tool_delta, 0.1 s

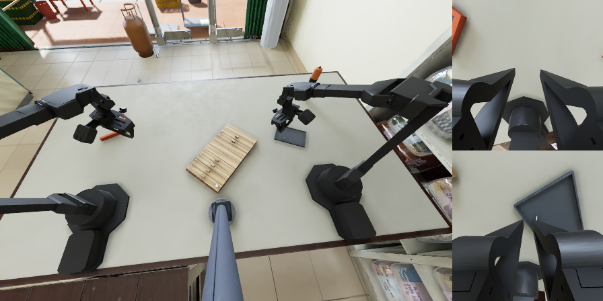R 262 594 452, 11 98 -19, 73 5 69, 11. L -385 502 360, 0 100 1, 92 1 -39, 34. Head -6 60. Camera 652, 0 87 50, 100 0 0

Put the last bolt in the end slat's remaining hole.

R490512510497497510500 L500500500500500500499
